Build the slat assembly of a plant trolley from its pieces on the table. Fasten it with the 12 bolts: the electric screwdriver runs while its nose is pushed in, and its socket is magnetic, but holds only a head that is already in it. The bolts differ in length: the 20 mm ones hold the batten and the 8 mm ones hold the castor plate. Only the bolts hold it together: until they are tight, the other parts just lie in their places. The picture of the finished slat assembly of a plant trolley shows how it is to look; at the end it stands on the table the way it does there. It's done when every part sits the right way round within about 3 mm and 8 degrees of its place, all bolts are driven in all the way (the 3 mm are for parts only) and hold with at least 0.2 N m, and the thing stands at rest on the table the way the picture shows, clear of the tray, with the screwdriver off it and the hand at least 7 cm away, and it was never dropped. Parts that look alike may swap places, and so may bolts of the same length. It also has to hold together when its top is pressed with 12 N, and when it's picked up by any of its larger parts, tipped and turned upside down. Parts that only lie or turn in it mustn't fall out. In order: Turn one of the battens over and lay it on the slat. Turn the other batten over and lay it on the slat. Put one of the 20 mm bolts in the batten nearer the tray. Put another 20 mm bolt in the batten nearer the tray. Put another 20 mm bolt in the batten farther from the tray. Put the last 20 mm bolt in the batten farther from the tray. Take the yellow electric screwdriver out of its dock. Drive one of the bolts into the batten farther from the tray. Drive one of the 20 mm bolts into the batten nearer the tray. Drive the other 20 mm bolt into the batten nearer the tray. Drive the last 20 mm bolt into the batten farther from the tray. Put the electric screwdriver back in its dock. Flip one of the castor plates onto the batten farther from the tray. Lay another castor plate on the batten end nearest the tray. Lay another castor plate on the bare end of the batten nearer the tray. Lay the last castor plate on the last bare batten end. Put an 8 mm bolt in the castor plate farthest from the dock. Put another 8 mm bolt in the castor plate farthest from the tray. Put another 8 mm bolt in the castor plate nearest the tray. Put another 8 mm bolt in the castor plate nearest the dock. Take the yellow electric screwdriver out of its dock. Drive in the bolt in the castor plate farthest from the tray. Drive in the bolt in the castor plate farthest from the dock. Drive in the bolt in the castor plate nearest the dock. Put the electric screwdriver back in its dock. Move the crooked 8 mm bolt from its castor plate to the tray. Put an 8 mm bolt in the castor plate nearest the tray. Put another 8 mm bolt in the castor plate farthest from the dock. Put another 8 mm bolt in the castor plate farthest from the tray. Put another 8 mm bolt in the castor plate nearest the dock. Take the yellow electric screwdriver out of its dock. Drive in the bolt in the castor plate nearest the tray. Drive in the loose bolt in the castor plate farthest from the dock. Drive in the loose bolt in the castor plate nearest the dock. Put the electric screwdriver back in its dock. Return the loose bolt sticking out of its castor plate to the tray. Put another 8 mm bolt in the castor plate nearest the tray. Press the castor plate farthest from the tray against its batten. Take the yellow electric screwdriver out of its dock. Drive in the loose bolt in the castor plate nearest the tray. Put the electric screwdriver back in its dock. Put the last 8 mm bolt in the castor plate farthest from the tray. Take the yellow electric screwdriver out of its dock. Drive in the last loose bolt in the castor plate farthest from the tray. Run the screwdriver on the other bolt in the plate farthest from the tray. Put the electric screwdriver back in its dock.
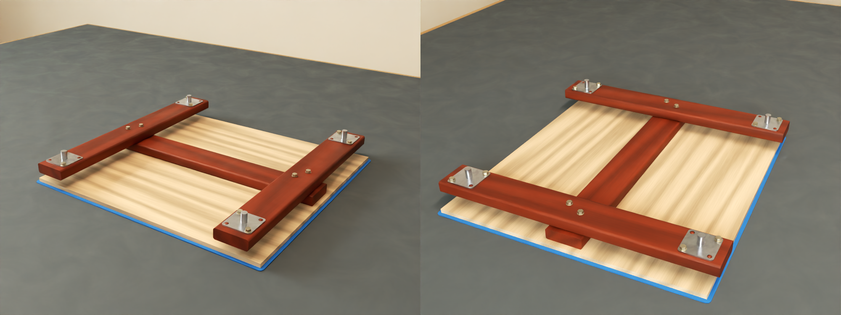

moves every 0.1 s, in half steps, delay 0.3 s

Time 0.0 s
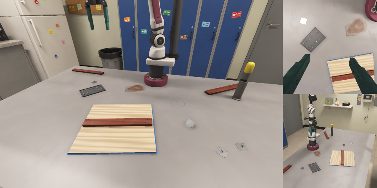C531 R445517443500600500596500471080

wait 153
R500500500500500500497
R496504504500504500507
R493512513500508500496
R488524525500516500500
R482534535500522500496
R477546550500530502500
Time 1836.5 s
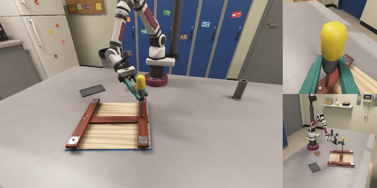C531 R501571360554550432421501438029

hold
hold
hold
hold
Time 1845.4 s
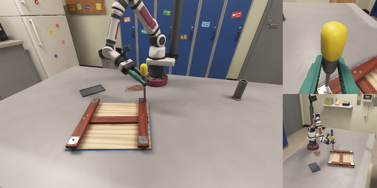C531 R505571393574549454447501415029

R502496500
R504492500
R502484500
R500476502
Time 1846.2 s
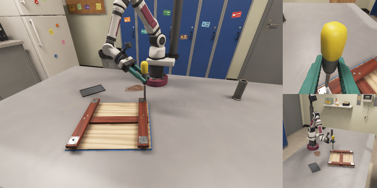C531 R505567393574550455447501415029

R477510522
R487516513
R494516504
R498514502
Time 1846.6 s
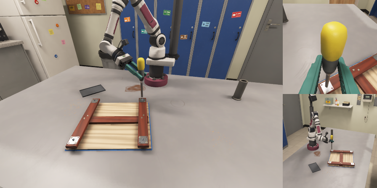C531 R500566398574550454447501415029

R500512500
R502510500
R502508500
R502508500
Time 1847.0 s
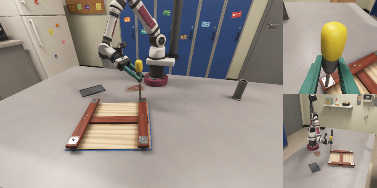C531 R499569399574550455447501415029

R502508500
hold
R502504502
hold
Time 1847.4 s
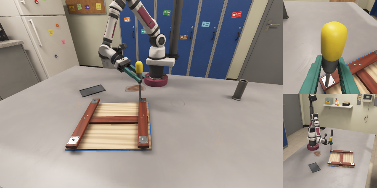C531 R499570399574550454447500415029

R502504500
R502506500
hold
hold
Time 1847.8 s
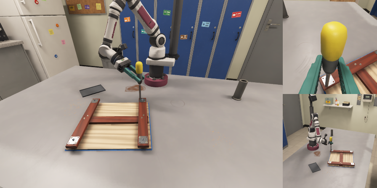C531 R499570399574550454447500415029

hold
hold
hold
hold
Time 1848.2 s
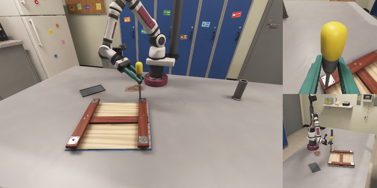C531 R499571399574550454447500415029

hold
hold
hold
hold
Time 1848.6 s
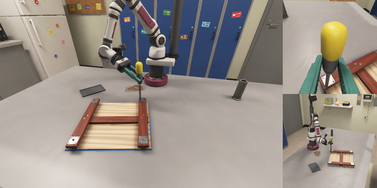C531 R499571399574550454447500415029

hold
hold
hold
hold
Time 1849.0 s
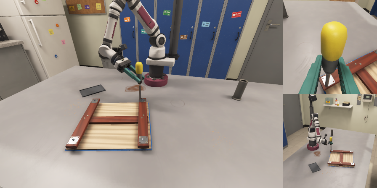C531 R499571399574550454447500415029

hold
hold
hold
hold
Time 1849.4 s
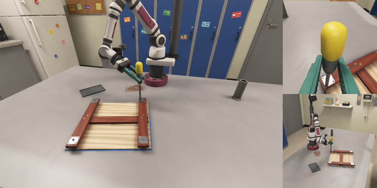C531 R499571399574550454447500415029

hold
hold
hold
hold
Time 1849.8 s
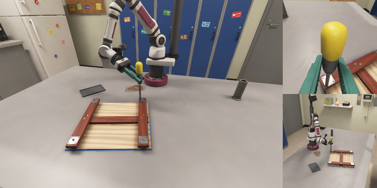C531 R499571399574550454447500415029

hold
hold
hold
hold
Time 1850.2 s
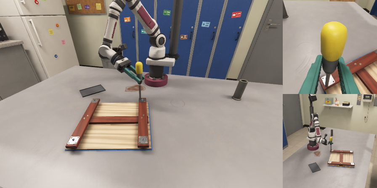C531 R499571399574550454447500415029

hold
hold
hold
hold
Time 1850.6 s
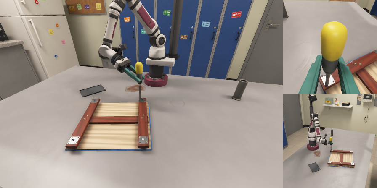C531 R499571399574550454447500415029

hold
hold
hold
hold
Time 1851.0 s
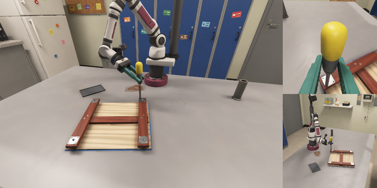C531 R499571399574550454447500415029

hold
hold
hold
hold
